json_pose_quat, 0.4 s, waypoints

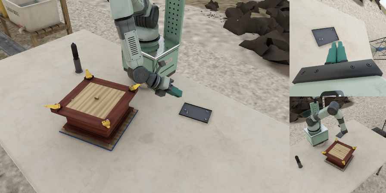R 168 327 926, -64 50 -58, 1 76 64, 6. Camera 862 762 1583, -56 -52 -64, -68 73 0
{"arm": {"position": [0.168, 0.327, 0.926], "rotation": [0.322, 0.114, -0.882, -0.324], "gripper": 0.006}}

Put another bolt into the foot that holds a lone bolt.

{"arm": {"position": [0.243, 0.300, 0.950], "rotation": [0.213, 0.306, -0.858, -0.353], "gripper": 0.000}}
